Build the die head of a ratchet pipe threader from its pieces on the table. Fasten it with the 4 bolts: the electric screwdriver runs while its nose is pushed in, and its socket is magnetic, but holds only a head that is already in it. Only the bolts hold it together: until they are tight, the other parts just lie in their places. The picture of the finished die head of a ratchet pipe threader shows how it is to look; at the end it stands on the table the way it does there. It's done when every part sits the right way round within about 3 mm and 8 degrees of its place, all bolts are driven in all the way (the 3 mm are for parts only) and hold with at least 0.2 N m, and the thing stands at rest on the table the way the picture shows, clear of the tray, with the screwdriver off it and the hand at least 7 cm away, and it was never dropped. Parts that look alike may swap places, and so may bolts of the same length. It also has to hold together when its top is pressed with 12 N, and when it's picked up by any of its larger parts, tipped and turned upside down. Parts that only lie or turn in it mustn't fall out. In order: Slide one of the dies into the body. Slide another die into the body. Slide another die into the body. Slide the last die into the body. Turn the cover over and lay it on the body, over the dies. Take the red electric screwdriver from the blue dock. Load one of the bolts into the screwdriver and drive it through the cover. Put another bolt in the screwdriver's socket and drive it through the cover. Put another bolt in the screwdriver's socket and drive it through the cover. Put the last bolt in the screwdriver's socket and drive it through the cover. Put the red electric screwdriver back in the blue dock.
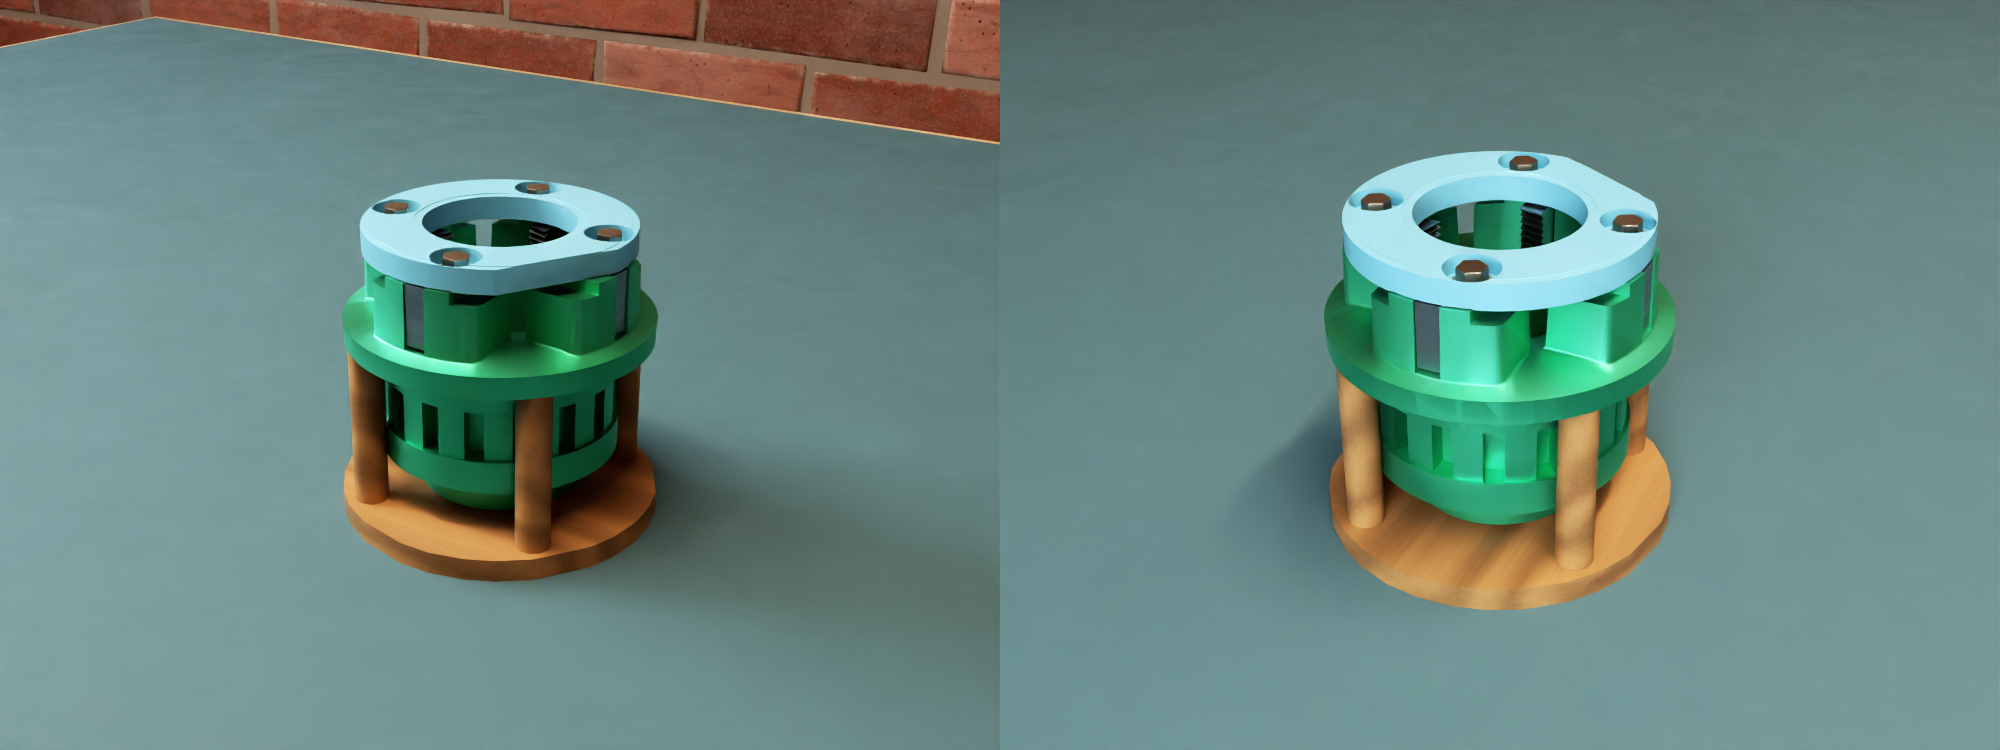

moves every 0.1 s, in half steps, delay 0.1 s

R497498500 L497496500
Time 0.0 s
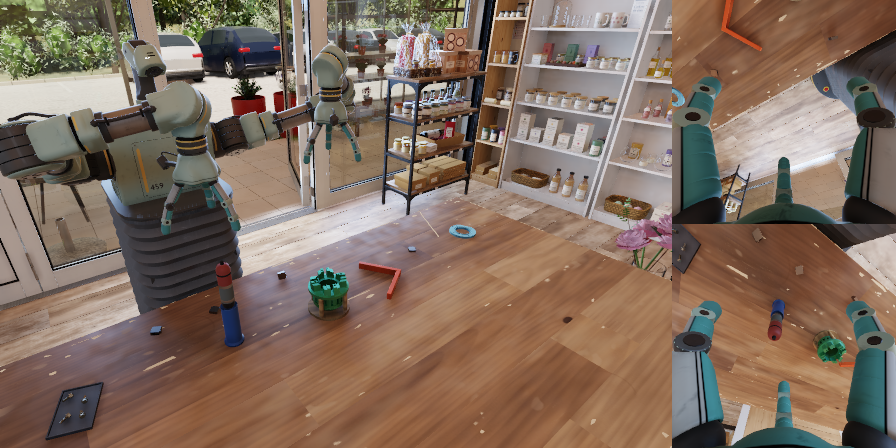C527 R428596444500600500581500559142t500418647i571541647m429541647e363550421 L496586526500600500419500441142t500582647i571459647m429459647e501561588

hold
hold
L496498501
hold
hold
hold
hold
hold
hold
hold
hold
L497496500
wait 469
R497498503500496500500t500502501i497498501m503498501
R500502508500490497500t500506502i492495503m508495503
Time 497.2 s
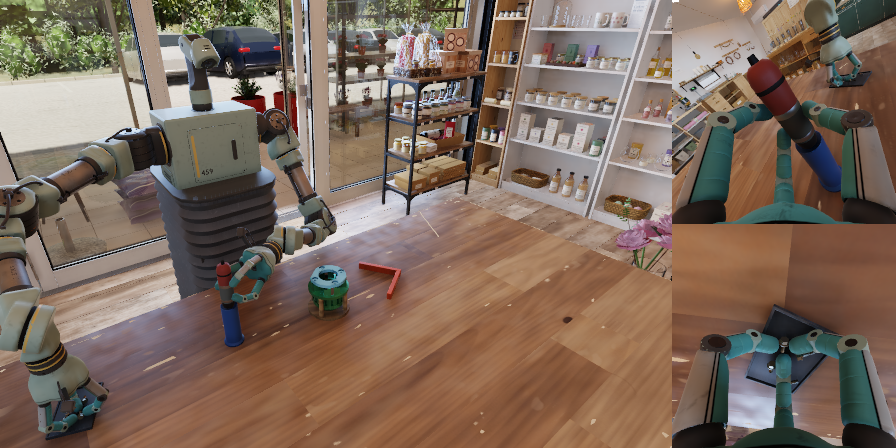C527 R372675382505600505402506479013t500485633i513508632m487507632e333587434 L439637435460501409409500540033t500530646i519489645m482490644e486656552

hold
hold
Ri501500501
hold
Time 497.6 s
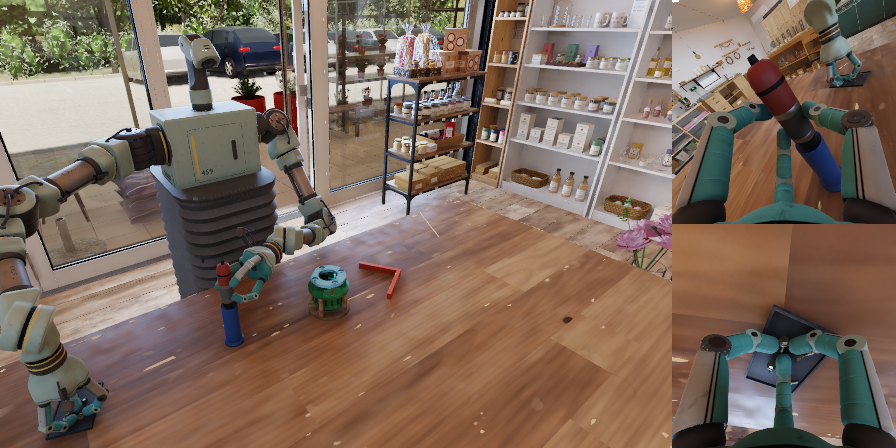C527 R371675382505600505402506479013t500485633i512508632m487507632e333587434 L439637435460501409409500540033t500530646i519489645m482490644e486656552

hold
hold
Rt500506499i496497500m504498500
hold
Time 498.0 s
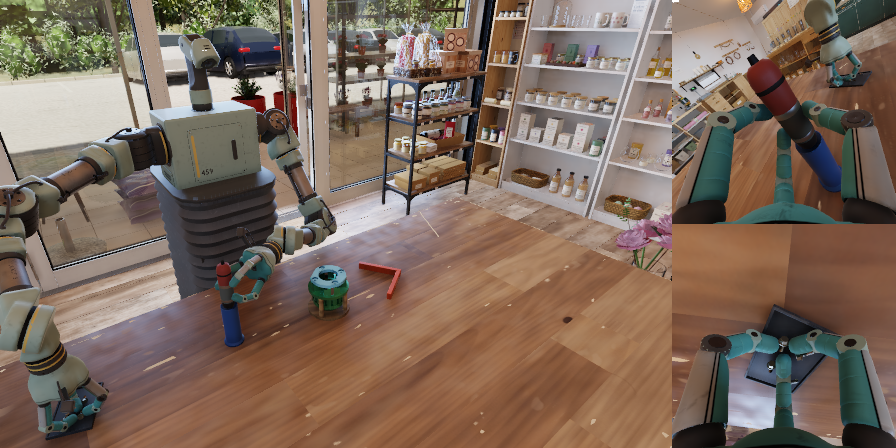C527 R371675382505600505402506479013t500485633i512507632m487507632e333587434 L439637435460501409409500540033t500530646i519489645m482490644e486656552

Rt500505500m504498500
Rt500498500i501501500m504498500
Rm504498500
Rm504498500
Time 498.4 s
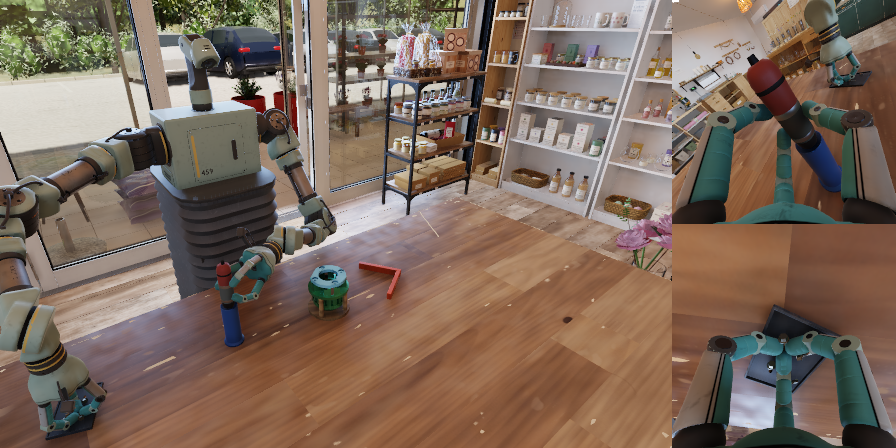C527 R371675382505600505402506479004t500489633i510506632m492504633e333587434 L439637435460501409409500540033t500530646i519489645m482490644e486656552

Rt500502499i498499499m501500499
Rt500506497i493496496m505497495
Rt500509495i489493493m508495492
R501498504t500509495i489493492m510494492
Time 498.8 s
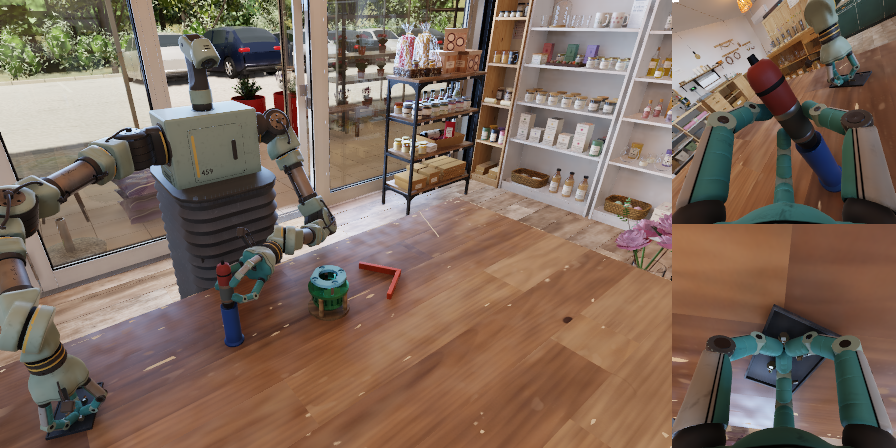C527 R371675382505600505402506479001t500490631i508505631m495503631e333587434 L439637435460501409409500540033t500530646i519489645m482490644e486656552

Rt500507496i491494493m508495494
Rt500504498i494496496m505497497
Rt500502499i497498498m502499499
R500498503
hold
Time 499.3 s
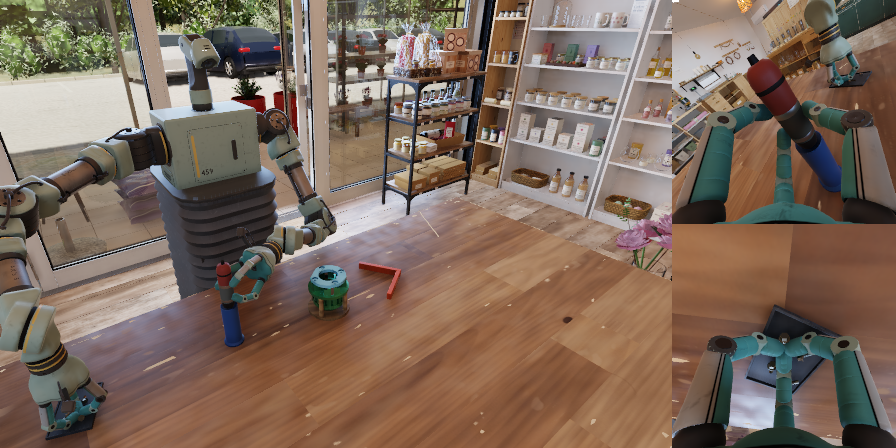C527 R372675383505600505402506479000t500491632i508505632m495503631e333587434 L439637435460501409409500540033t500530646i519489645m482490644e486656552

Rm503498498
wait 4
R500496503i496497497
hold
hold
hold
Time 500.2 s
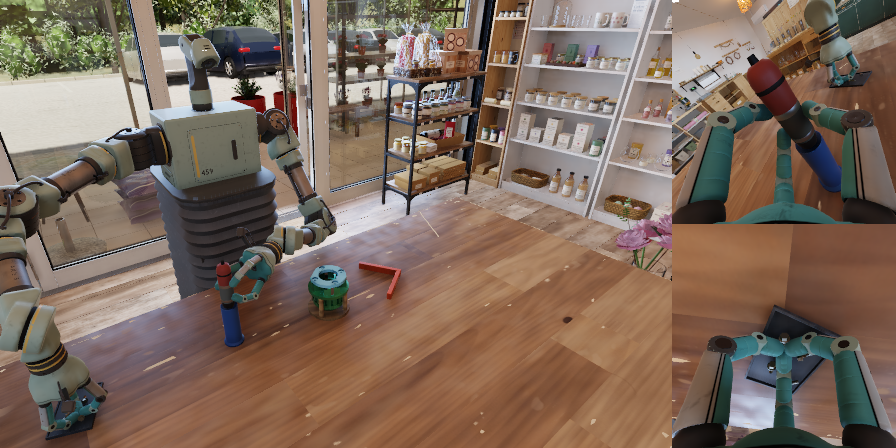C527 R372675382505600505402506479000t500491632i508505632m495503631e333587434 L439637435460501409409500540033t500530646i519489645m482490644e486656552

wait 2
Re497526503
hold
R499498504
L500496503
hold
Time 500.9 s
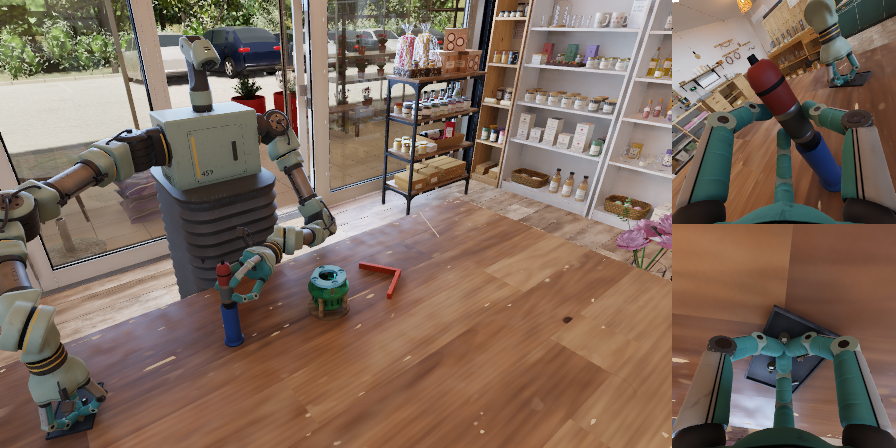C527 R372675383505600505402506479000t500491632i508505632m495503631e331590435 L439637435460501409409500540032t500530646i519489645m482490644e486657552

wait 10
Rt500502499
hold
hold
hold
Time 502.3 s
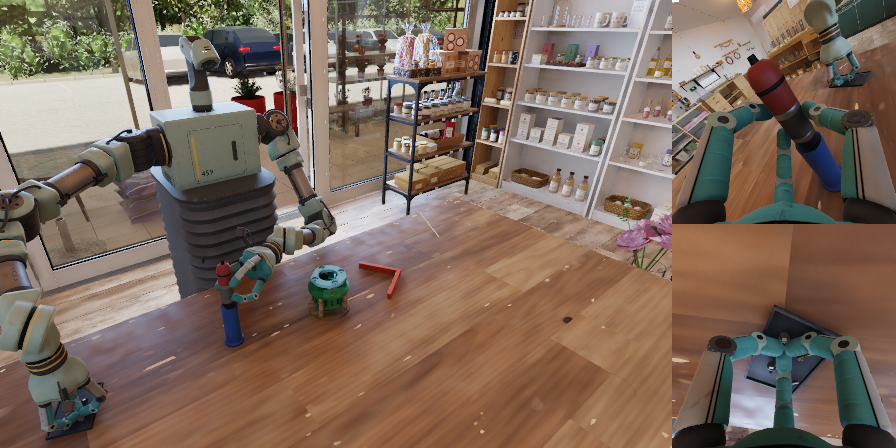C527 R372675383505600505402506479000t500491632i508505632m495503631e332590435 L439637435460501409409500540032t500530646i519489645m482490644e486657552

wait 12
R500494506
R500488506
R500480503
R501468501
R501456501500498500500
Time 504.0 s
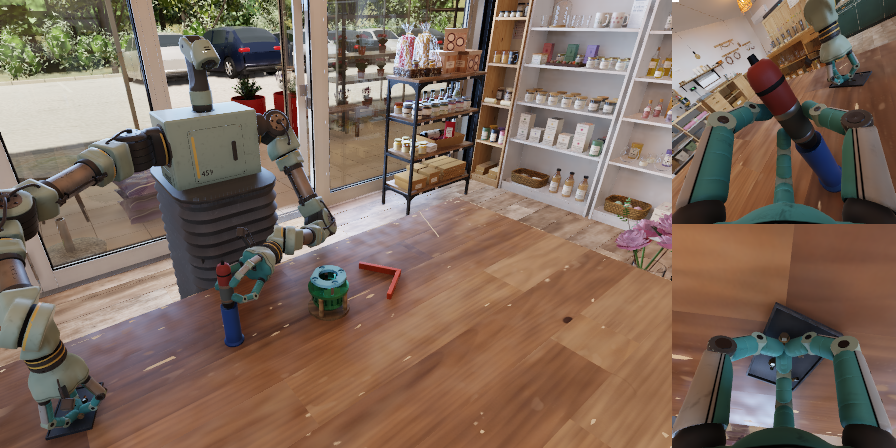C527 R372673383505600505402506479000t500491632i508505632m495503631e331589435 L439637435460501409409500540032t500530646i519489645m482490644e486657552

R506444508500496497500
R514432517503492494500
R529428528504486487500 L500494503
R544428540507480482500 L500490503
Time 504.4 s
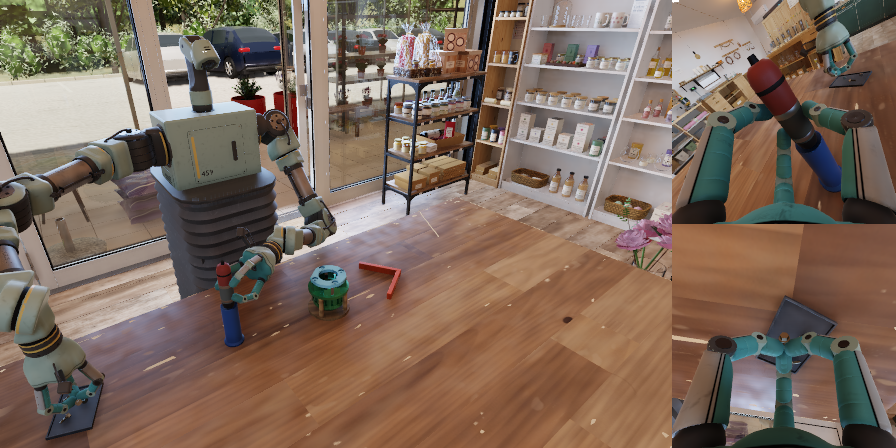C527 R373663384507600506403508476000t500491632i508505632m495503631e329585435 L439637435460501409409500540032t500530646i519489645m482490644e486657552

R560436553508474477500 L500478503
R569444561510468473500 L500460503
R574456567508466469500 L500446503
R574468570508466466500 L500436503
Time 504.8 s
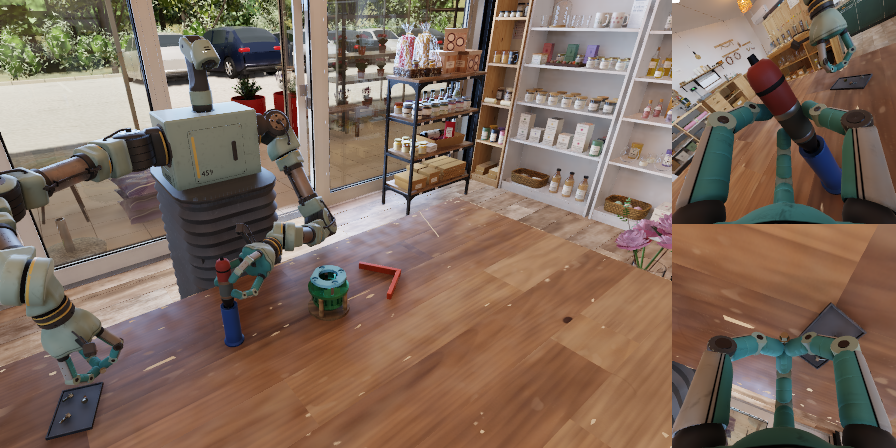C527 R385652393520597513411524461000t500491632i508505632m495503631e325581436 L440633435460501409409500540032t500530646i519489645m482490644e486656551

R576476571507466465500i496496496 L497430503
R580480573505464463500t500502500 L497426500
R580478573502466463500 L499426501
R580478573501468462500 L501426501
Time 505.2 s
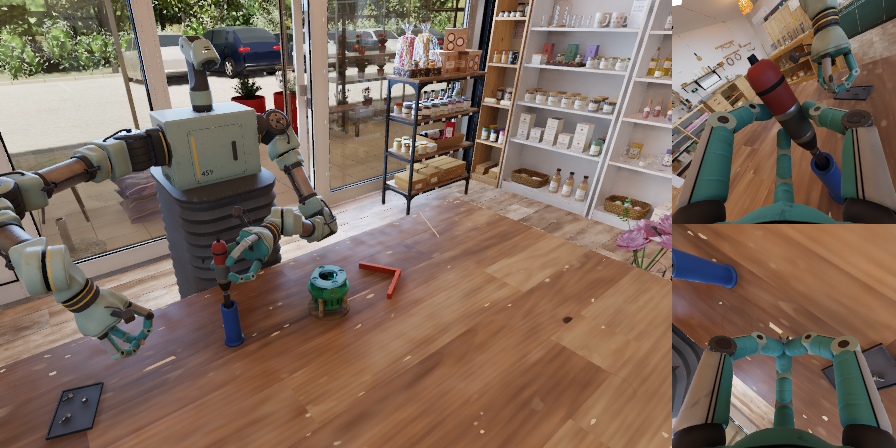C527 R399648406537590523429543444000t500491632i508505632m495503631e323583437 L439621434460501409409500540032t500530646i519489645m482490644e486653547

R580476573499468460500t500502499i495497496 L506428506
R580476573498468459500e508520497 L511430514500504500500
R580478573497470458500 L524436524500508500500e551454494
R580478573497472458500e514528497 L543444536500514500500
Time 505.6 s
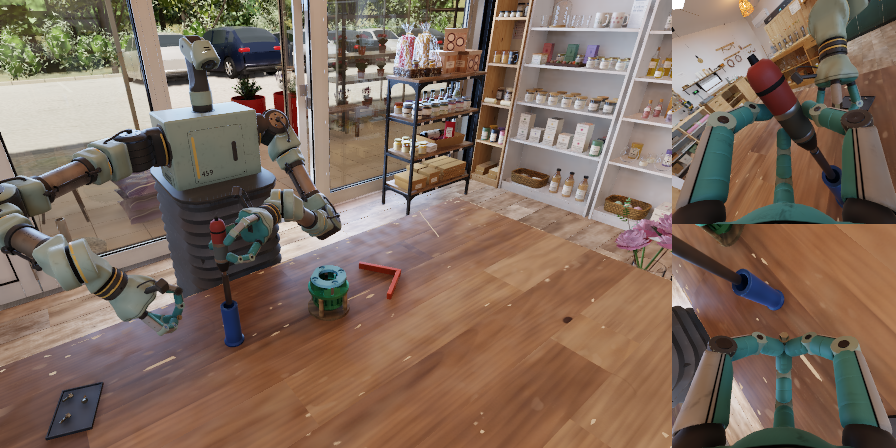C527 R414644419552579532455557432000t500491632i508505632m495503631e324586437 L440609435458502409409500542032t500530646i519489645m482490644e489648541

R582476574495474456500 L559448546499520499500
R579482574494474458500 L566462556501524499500
R580480573492476456500 L571464558501524499500
R580480573491478455500 L573464560501524499500
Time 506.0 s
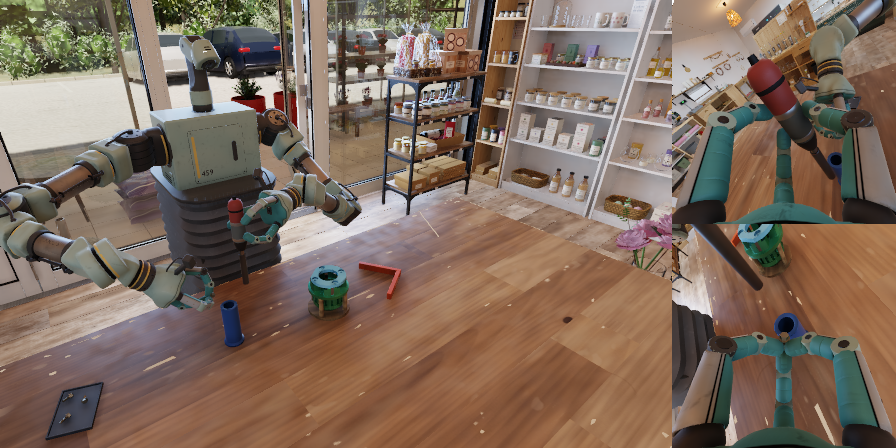C527 R430641432565564539483563424000t500491632i508505632m495503631e326592437 L450601444448503415415501553032t500530646i519489645m483490644e505638546

R579482574489480453500 L571464558500524500500
R579488574489482453500 L569466556500524500500
R579498571488482455500 L559474549500522500500
R579510568488486458500 L544484538499516499500m512521489
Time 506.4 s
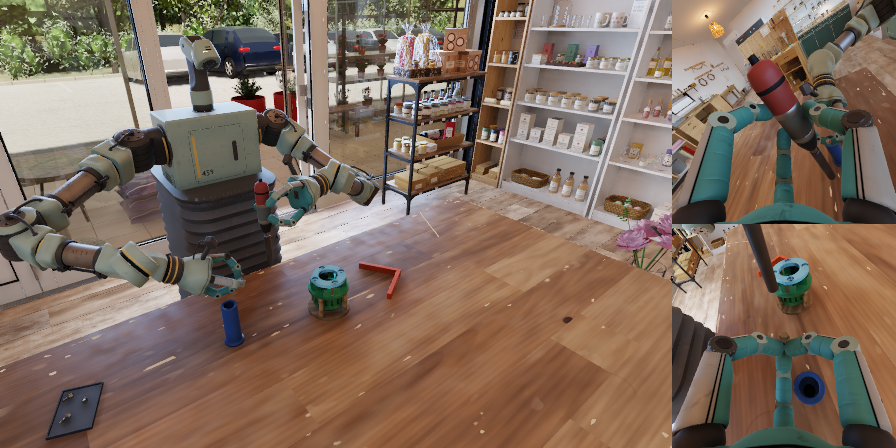C527 R445638446576547545511559420000t500491632i508505632m495503631e331601437 L463595454436503424423501564032t500530646i518489645m483490644e520626557

R574520564490488462500e555570509 L526494528500512500500
R567524557493492470500 L512500517500506500500
R557522545495494479500 L503502508
R544518535497498489500 L500502503
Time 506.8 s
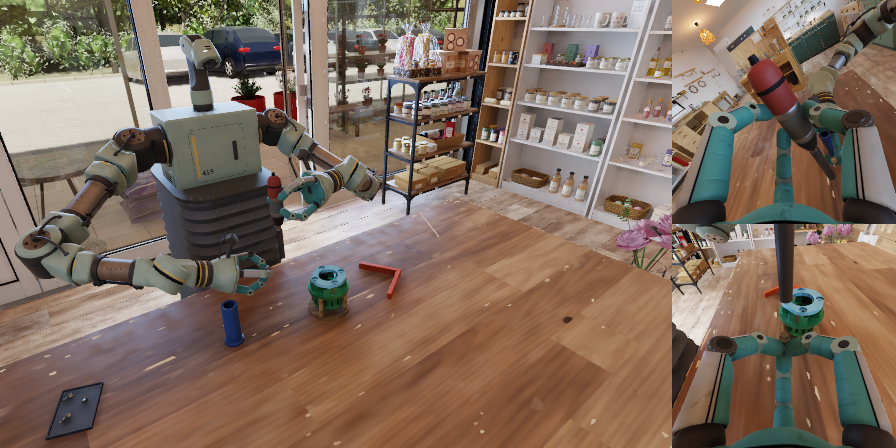C527 R459641457581532549530549418000t500491632i508505632m495503631e340613438 L468594458431504428428502569032t500530646i518489645m483490644e523624562

R531512522
R519506515499500499500
R510502510
hold
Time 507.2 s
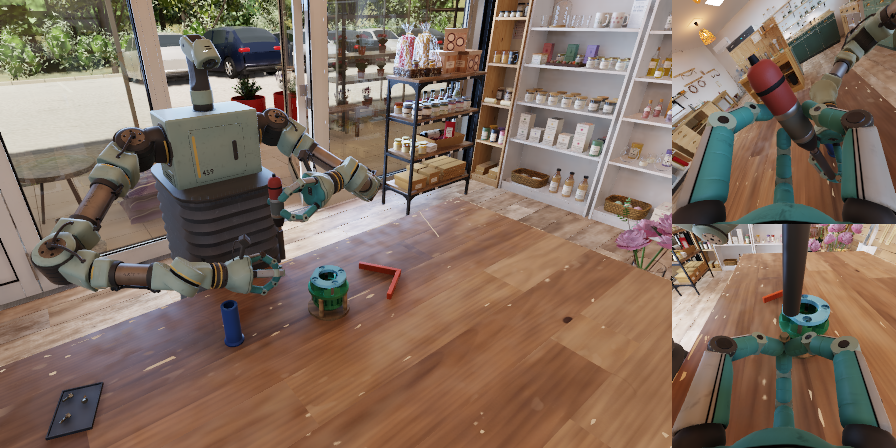C527 R464644461582530549532548418000t500491632i508505632m495503631e346618439 L468595458431504428428502569032t500530646i518489645m483490644e523624562

R500498503
hold
hold
hold
hold
hold
Ri495496496
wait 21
Li491520491
hold
hold
hold
hold
hold
hold
hold
hold
hold
hold
hold
hold
hold
hold
hold
hold
hold
Lm511521490
hold
hold
hold
hold
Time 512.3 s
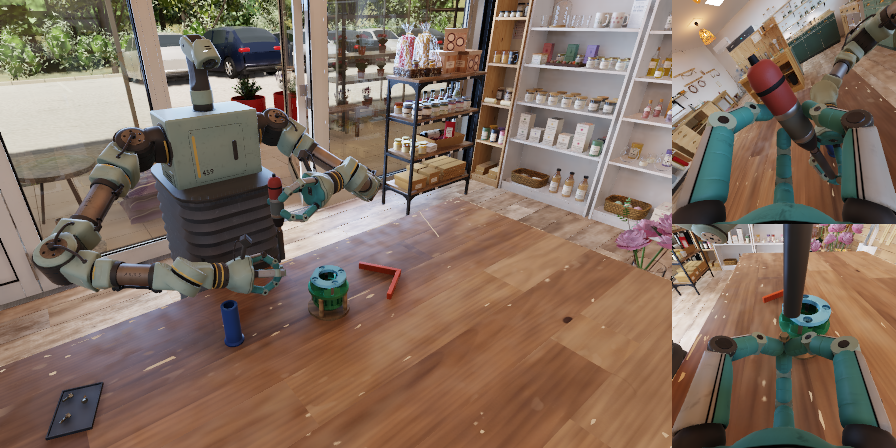C527 R465644461582530549532547418000t500491632i508505632m495503631e347618439 L468595458431504428428502569032t500530646i518489644m483490644e523624562

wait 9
Ri495496495
Rt500502500
hold
hold
hold
Rt500502499
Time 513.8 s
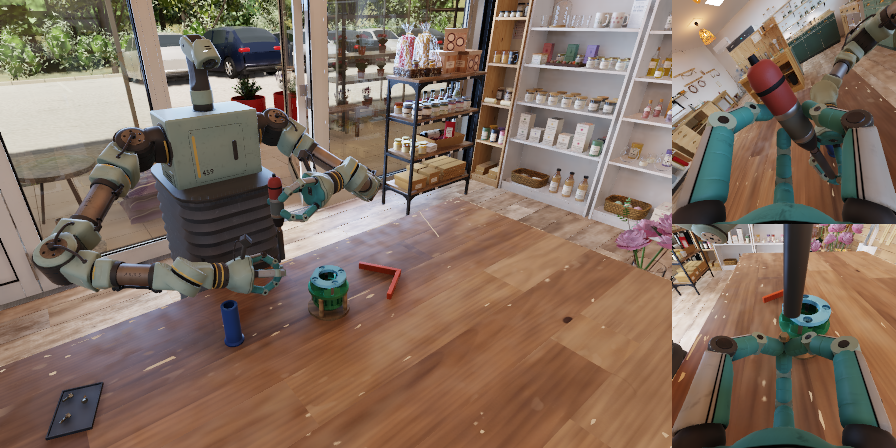C527 R465644461582530549532547418000t500491632i508505632m495503631e347618439 L468595458431504428428502569032t500530646i518489644m483490644e523624562

hold
hold
hold
hold
hold
hold
hold
hold
hold
hold
hold
hold
hold
Lm512521489
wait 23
Ri495497496
hold
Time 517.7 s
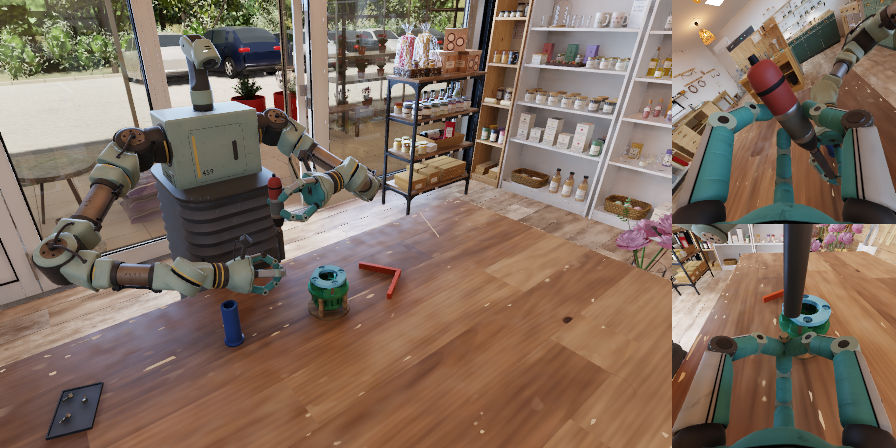C527 R465644461582530549532547418000t500491632i508505632m495503631e347618439 L468595458431504428428502569032t500530646i518489644m483490644e523624562

hold
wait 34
L496500504
L494504506
L492510509
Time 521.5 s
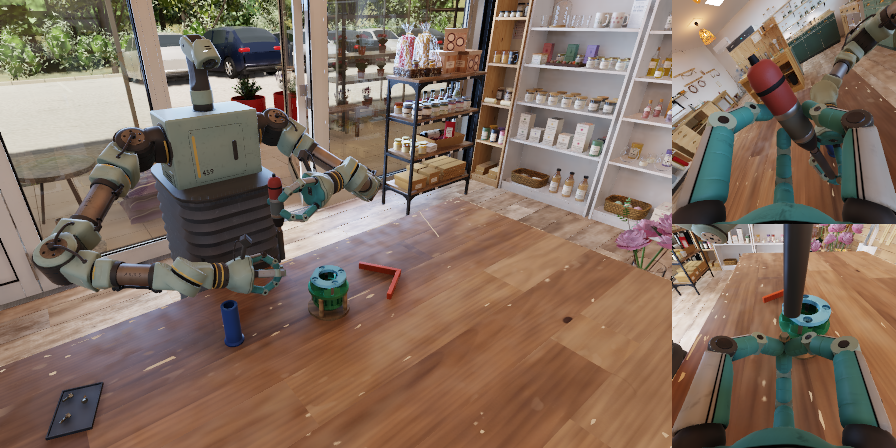C527 R465644461582530549532547418000t500491632i508505632m495503631e347618439 L468595458431504428428502569032t500530646i518489644m483490644e523624562

L492514509
L493514507
L497512506
L499510504
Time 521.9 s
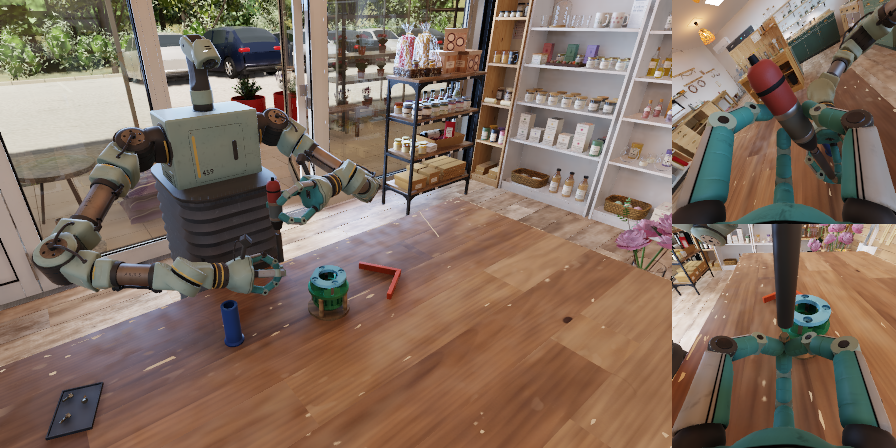C527 R465644461582530549532547418000t500491632i508505632m495503631e347618439 L467598459431504428428502569032t500530646i518489644m483490644e522626564

L500510503
L497508503
L497508503
L497506503
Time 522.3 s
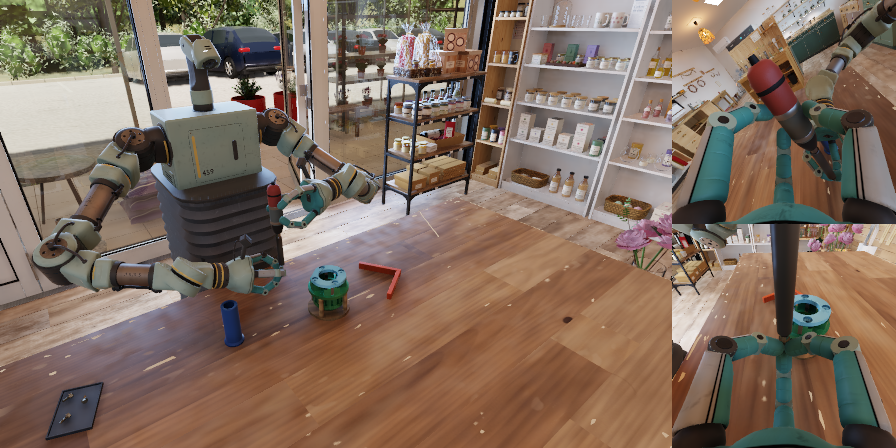C527 R465644461582530549532547418000t500491632i508505632m495503631e347618439 L467600460431504428428502569032t500530646i518489644m483490644e522627564

L499506501
Ri494496495m504498497 L499506501
Rt500503499i495496497 L499506501m511521489
Rt500504498i494496496m506497496 L497508503
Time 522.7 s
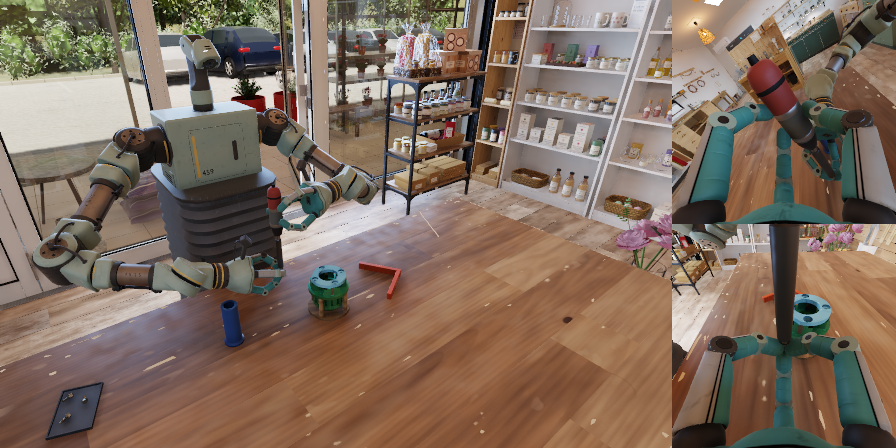C527 R465644461582530549532547418000t500491632i508505632m494503632e347618439 L467602460431503428428502569032t500530646i518489644m483490644e521628565

Ri494495495m507496495 L497508503
Rt500504497i493495494m508495494 L497508503
Ri493494494m509495493
Rt500505497i492494493m510494492 L499502501
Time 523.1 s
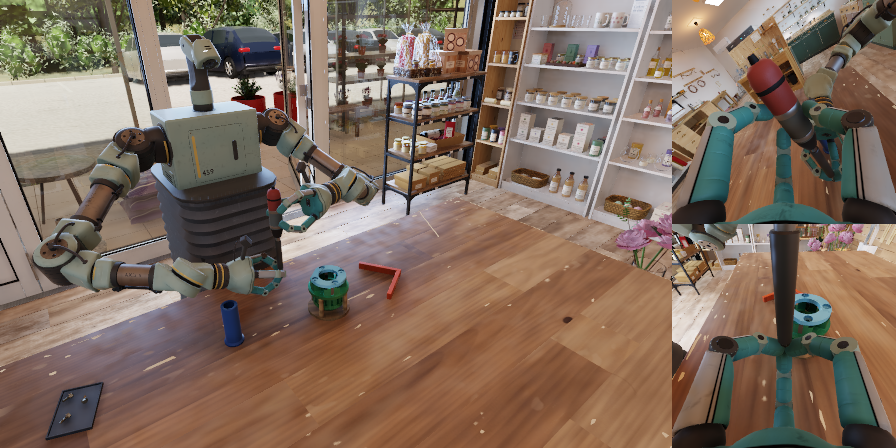C527 R465645461582530549532547418000t500492632i507506633m494504633e347618439 L466603460431503428428502569032t500530646i519489644m483490644e521629565

Rt500506496i492493492m510494491 L500496503
R499492501i491493492m511493491 L499492501
Ri490492491m512493490 L499488501
Rt500507495i490492490m512493489
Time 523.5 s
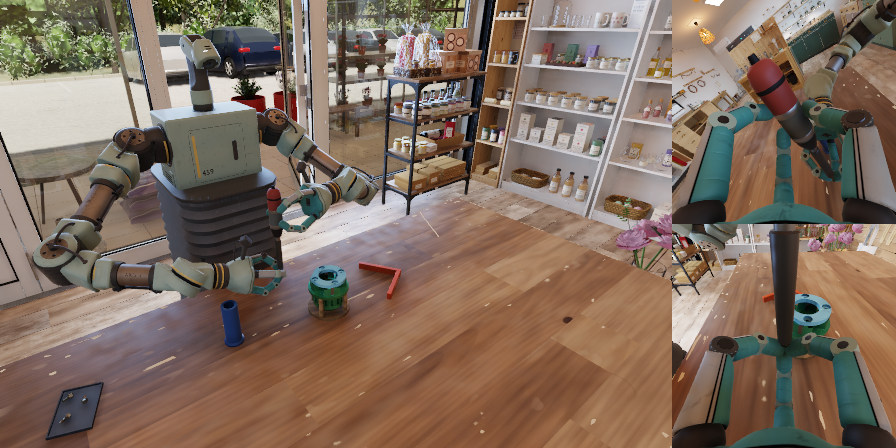C527 R465644461582530549532547418000t500492632i507506633m494504633e347618439 L467603459431503428428501569032t500531646i519490644m483490644e521629565

Ri489492490 L499492504
hold
hold
hold
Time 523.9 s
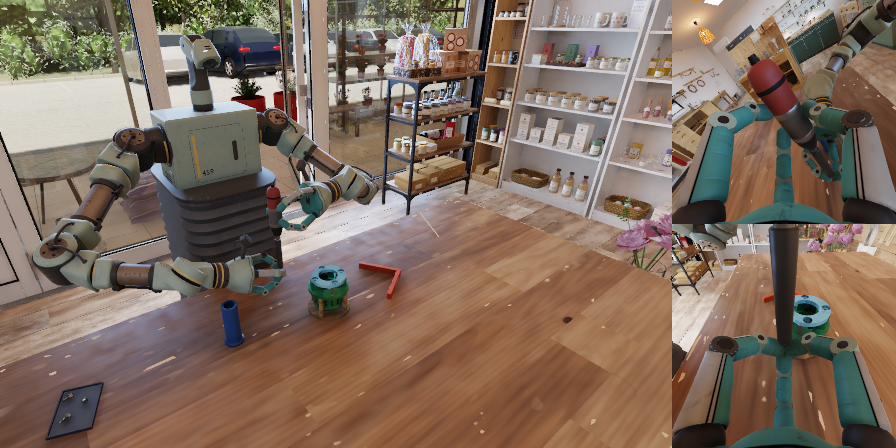C527 R465644461582529549532547418000t500492632i507505633m494503632e347618439 L466602460431504428428501569032t500531646i518490644m483490644e521628565

hold
hold
Rm511493491
hold
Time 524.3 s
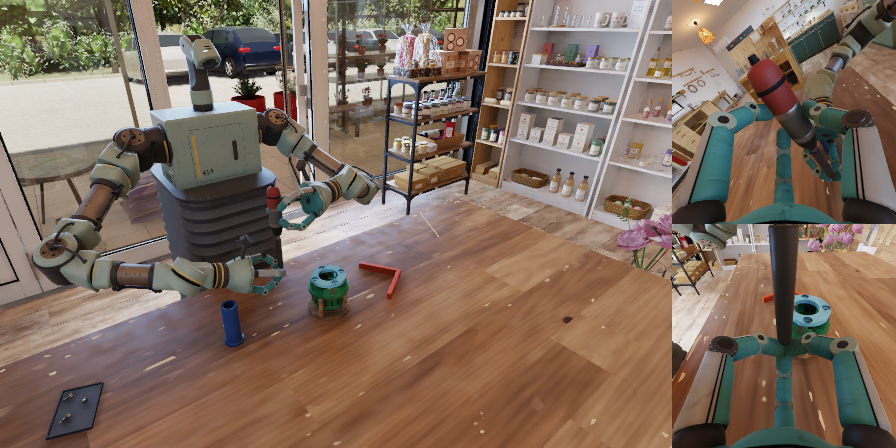C527 R465644461582530549532547418000t500492632i507505633m495503632e347618439 L467602460431503428428502569032t500531646i518490644m483490644e521628565

Rt500508494
Rm511494491
hold
L499498501
L499500501
L497502503
L497506503
L497510503
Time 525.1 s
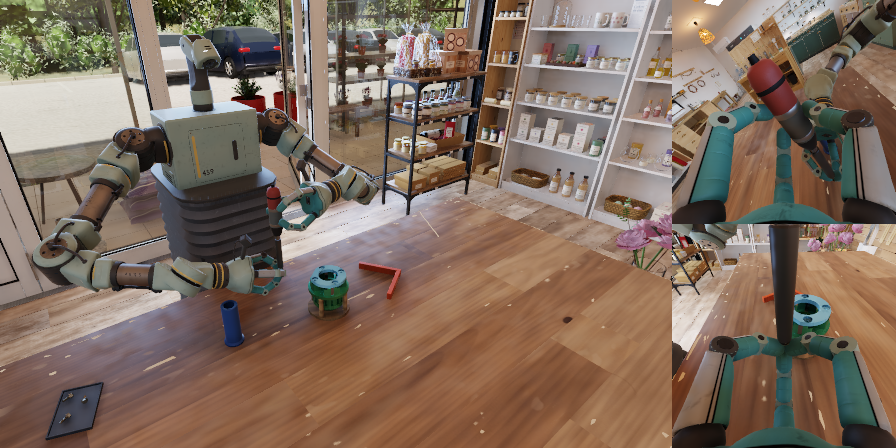C527 R465644461582530549532547418000t500492632i507505633m495503632e347618439 L467602459431503428428502569032t500531646i518490644m483490644e521628565

L500512503
Ri489493490 L500512503
Lt500467483
Lt500470487i475514483m523514484
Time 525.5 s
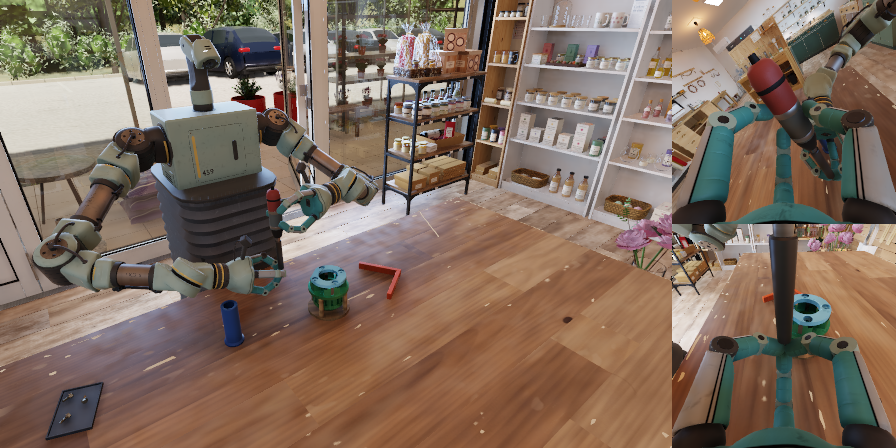C527 R465644461582530549532547418000t500492633i507505633m495503632e347618439 L466603460431503428428502569032t500531646i519490644m484490644e521629565

L499498501
Rm511494492 L499492501
L500486503i486516489m515516488
L500486503i492517493m510517491
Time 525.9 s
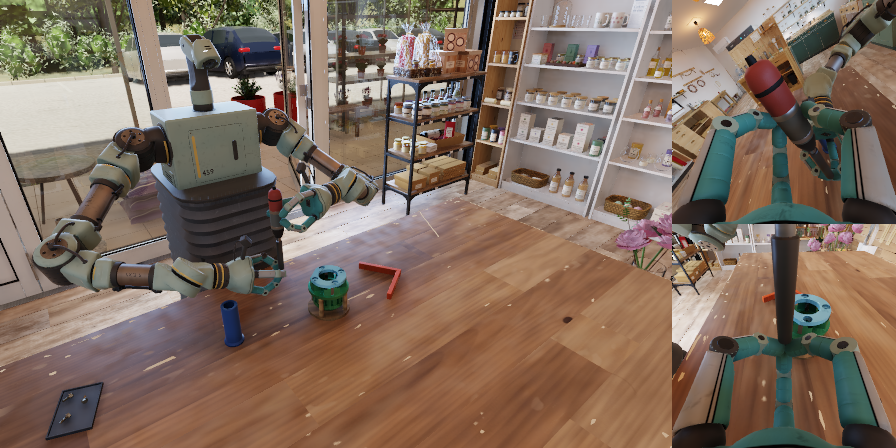C527 R465644461582530549532547418000t500492632i507506633m494503632e347618439 L466603460431503428428501569022t500529646i507488640m493488640e521629565

L499488504i493517493
Li493518493m510518491
Lt500471486i494518492m510518490
Lm509518490
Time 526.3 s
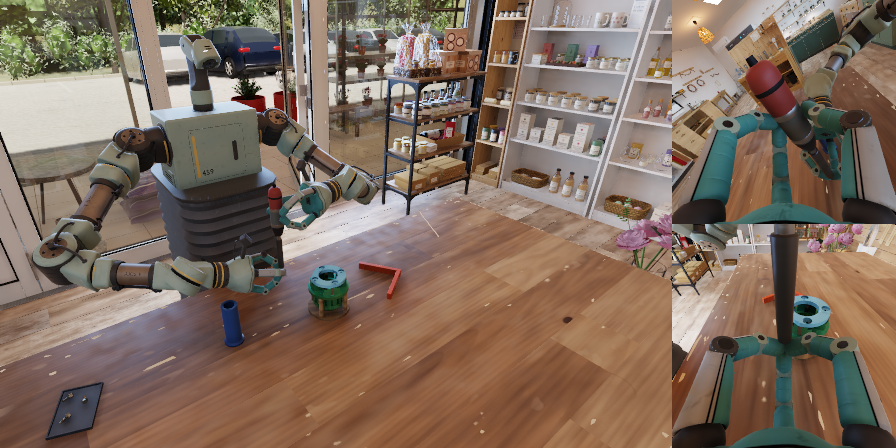C527 R465644461582529549532547418000t500492632i507505633m495503632e347618439 L467602460431504428428501569022t500529646i507489640m492489641e521628565

Li487514489m514515488
Rm511494491 L499494501t500471487
hold
Lt500472487i489515490
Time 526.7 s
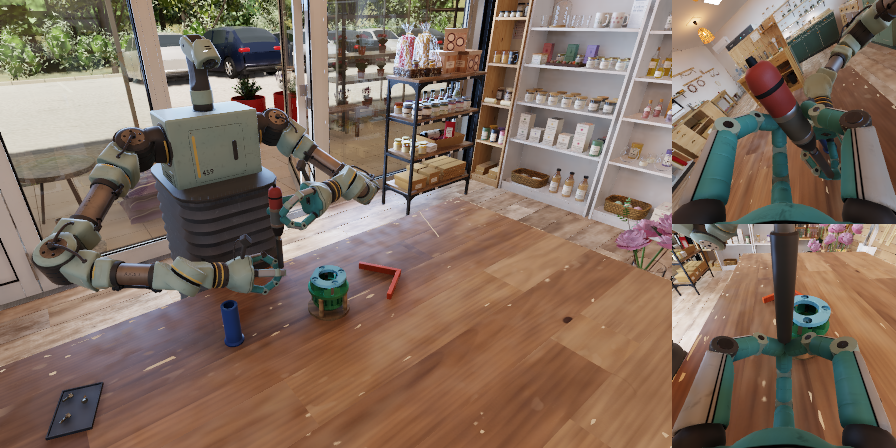C527 R465644461582530549532547418000t500492632i507505632m495503632e347618439 L467602460431504428428502569022t500529646i506488640m492488641e521628565

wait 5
Li489516490
hold
hold
hold
hold
Rm510494491
Rt500504497i494497496m505497496
R500500503t500499500i500500501m501500500
Rt500498500i501501500m499501500
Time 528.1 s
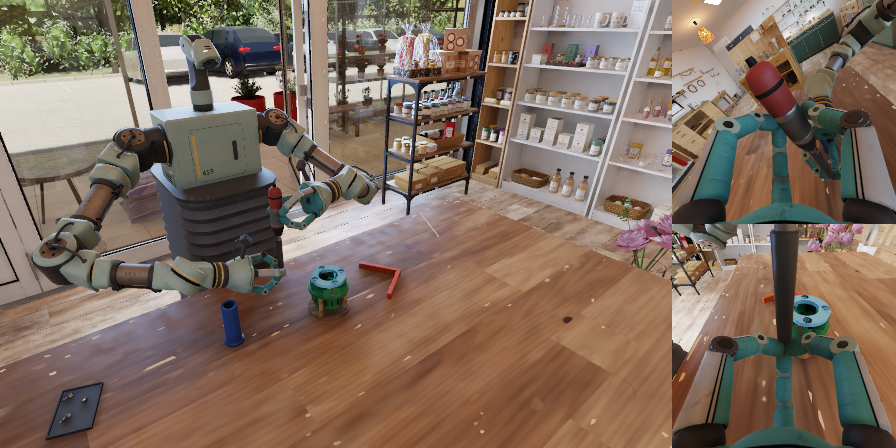C527 R465644461582530549532547418000t500492632i507505633m495503632e347618439 L467602460431504428428502569022t500529646i506488640m492488641e521628565

Rt500498500i502501500m496502500
hold
Ri500499500
Rt500496500i504501500m495503501 Li490516490
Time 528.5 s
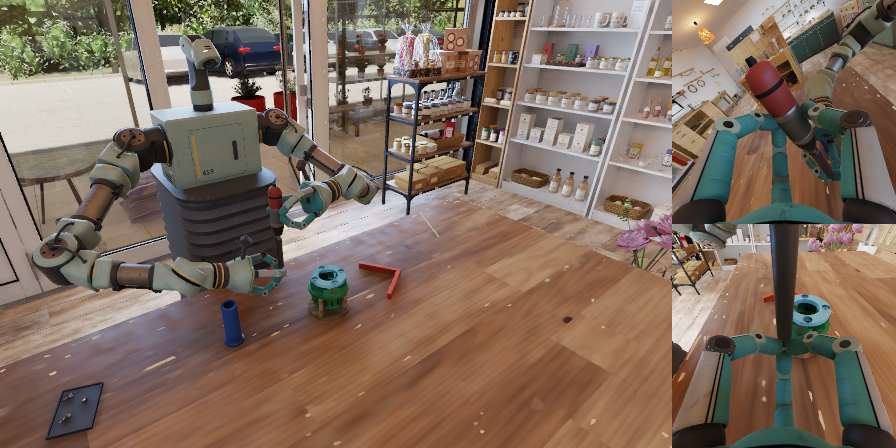C527 R465644461582530549532547418004t500489633i509506633m492505632e347618439 L467602460431504428428502569022t500529646i507488640m492488641e521628565

hold
hold
Ri501501500m499501500
Ri501501500m499501500 L499494501
L499492501
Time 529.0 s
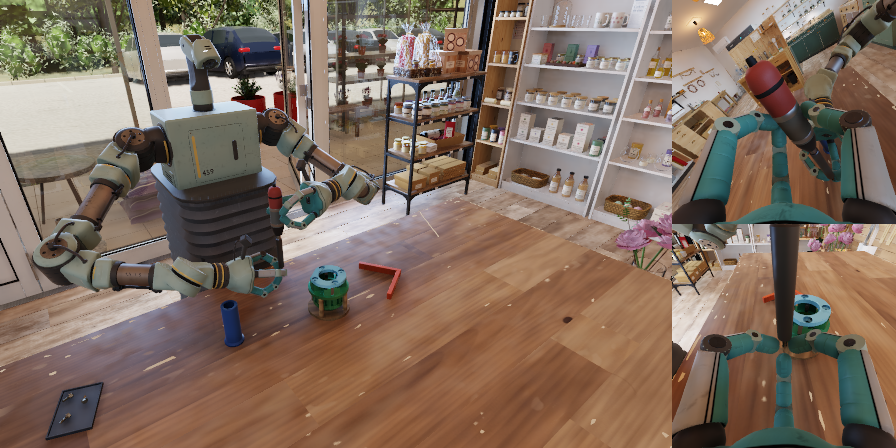C527 R465644461582530549532547418013t500485633i513507633m488507633e347618439 L467602460431504428428502569022t500529646i507488640m492488641e521628565

L499486501i490517490
L499480501
R496496501 L500472503
R493496499 L504466504500498500500
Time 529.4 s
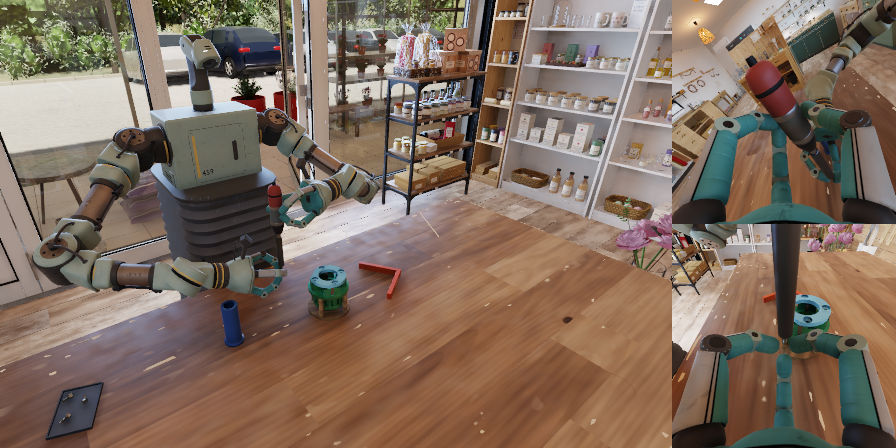C527 R465644461582530549532547418014t500485633i513508633m487508633e347618439 L467600459431504428428502569022t500529646i507488640m492488640e522627564

R489496494 L513470507500496500500
R483494492 L524478507500494500500
R477490489 L537494508499492501500m513516489
R472486489 L550506506499488501500
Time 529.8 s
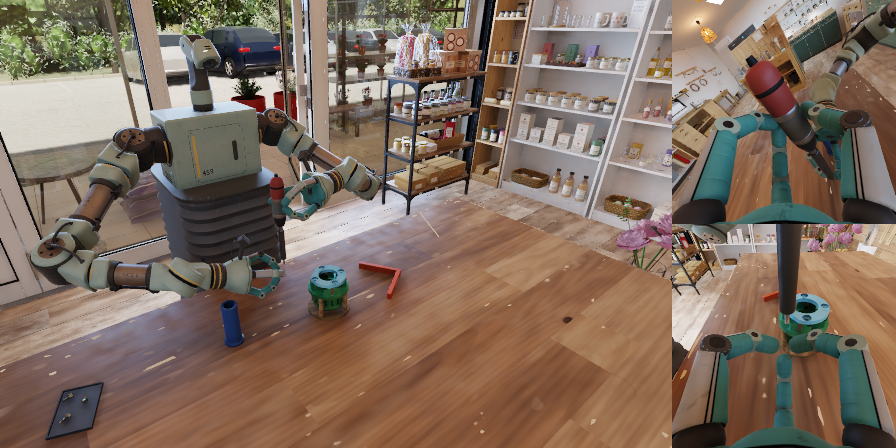C527 R463644460582530549532547418014t500485633i513508633m487508633e345618439 L469596460432504427427502568022t500529646i507488640m492488640e524624565

R474488489 L557516508499486501500
R481490490 L558518509499486501500
R490494496 L555520509499486501500
L551522508499486501500
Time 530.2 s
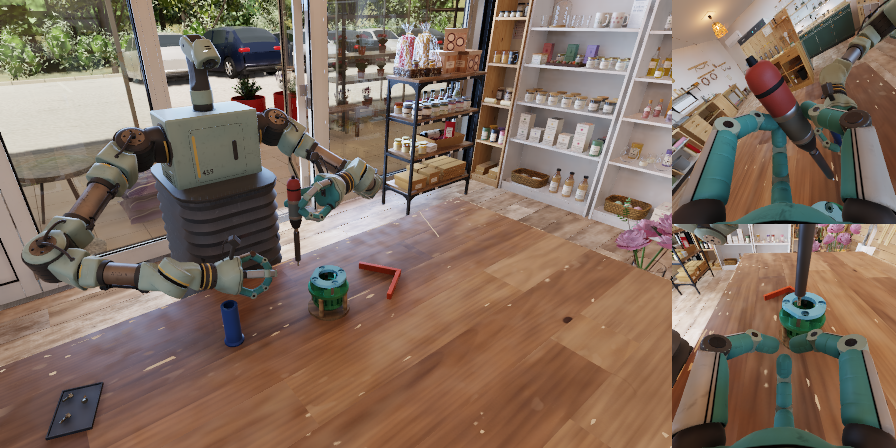C527 R459642457582530549532547418014t500485633i513508633m487508633e341616439 L479598461438503422422501562022t500529646i507488640m492488640e524626571

L541522507499490501500
L530522507500492500500
L517518505
L507514504
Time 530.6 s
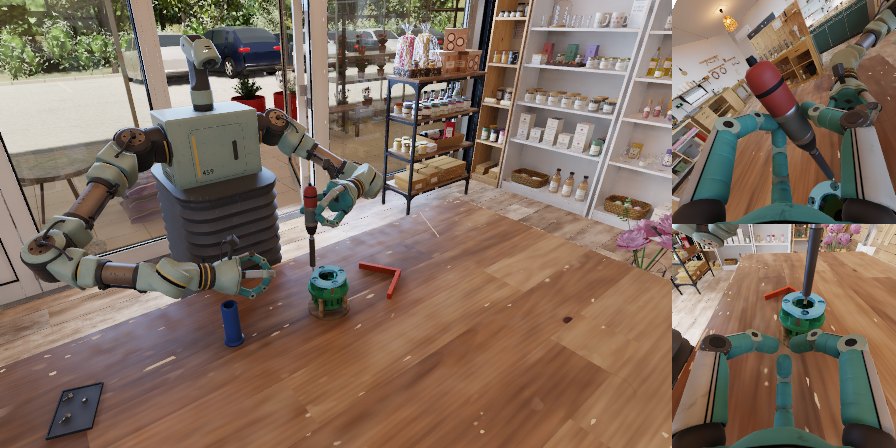C527 R458642457582530549532547418014t500485633i513508633m487508633e341616439 L487603462444502417417501556022t500529646i507488640m492488640e524628576

hold
hold
hold
hold
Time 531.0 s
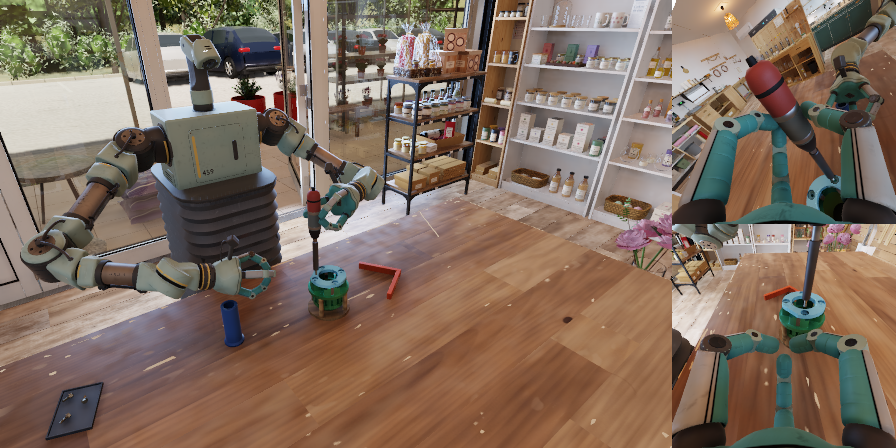C527 R458642457582530549532547418014t500485633i513508633m487508633e341616439 L489605462445502417417501556022t500529646i507488640m492488640e523629577

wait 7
Lm513517489
hold
Li491518491
hold
Li491518490
Li488514490m513515489
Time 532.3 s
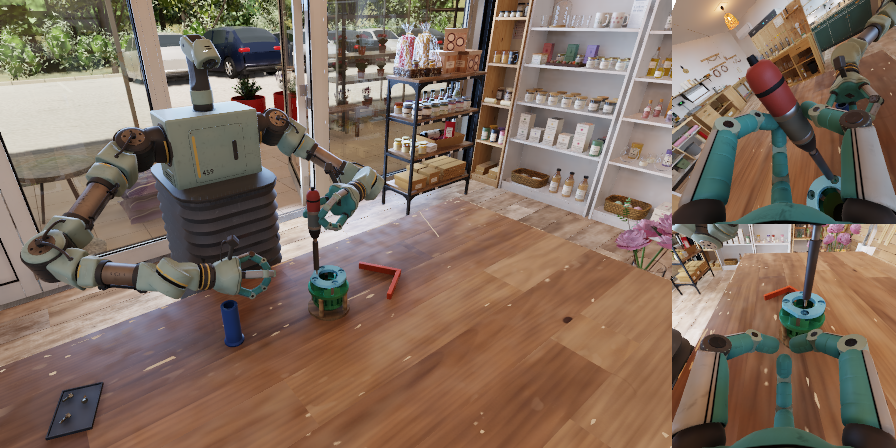C527 R458642457582530549532547418014t500485633i513508633m487508633e341616439 L489605462444502417417501556022t500529646i507489640m493488640e523629577

hold
hold
hold
hold
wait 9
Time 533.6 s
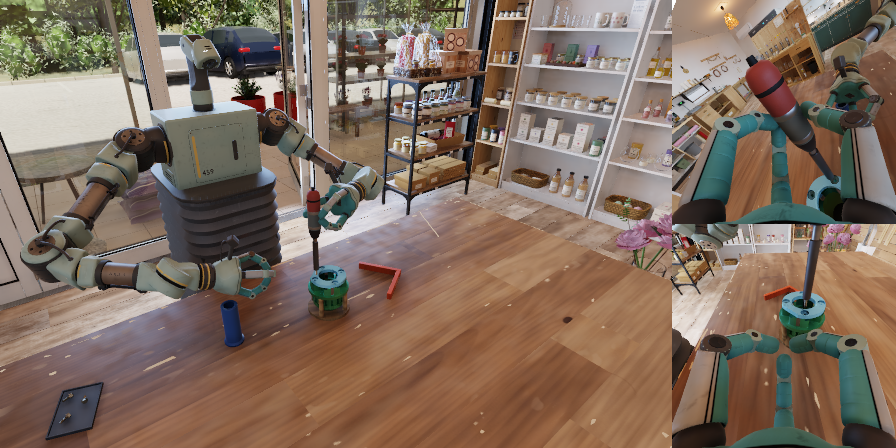C527 R458642457582530549532547418014t500485633i513508633m487508633e341616439 L489605462444502417417501556022t500529646i507488640m493488640e523629577

hold
hold
hold
hold
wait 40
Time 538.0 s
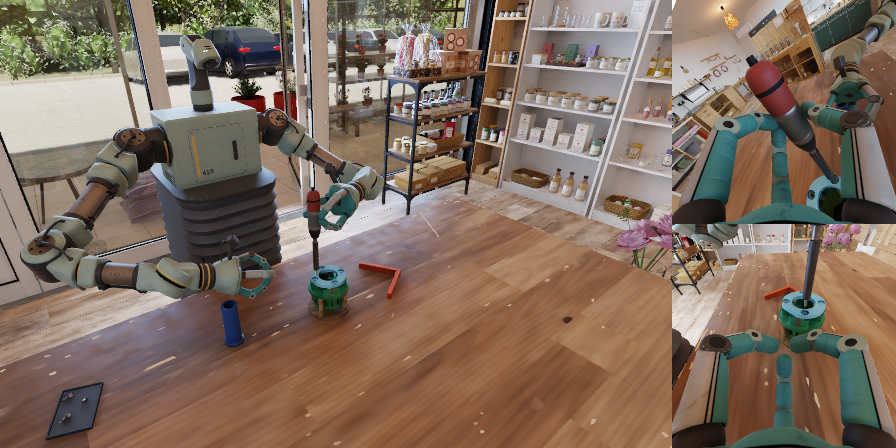C527 R458642457582530549532547418014t500485633i513508633m487508633e341616439 L489605462444502417417501556022t500529646i507488640m493488640e523629577

hold
hold
hold
hold
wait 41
